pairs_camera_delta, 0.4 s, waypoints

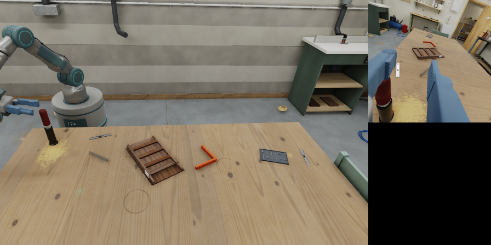R -726 -52 1141, 97 20 15, 1 57 -82, 62. Base. Camera 1654, 3 -82 -56

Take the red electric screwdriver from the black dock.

position x=-70 y=+19 z=+59 rotation rx=-1.0 ry=+10.0 rz=+1.7
